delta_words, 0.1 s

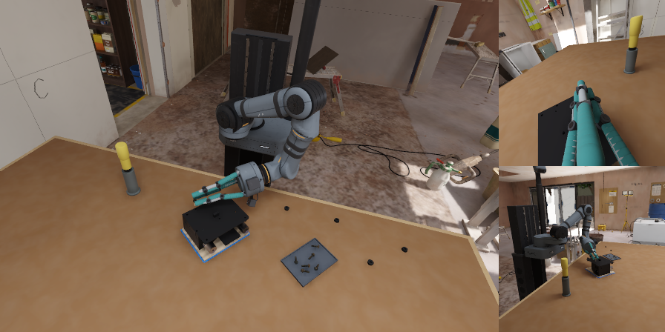R -110 578 548, -91 18 -37, -41 -46 79, 14. Base. Camera 704, 5 63 78, 100 -8 0

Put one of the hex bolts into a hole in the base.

R left 1 down 3 away 1 close 5 B500500500
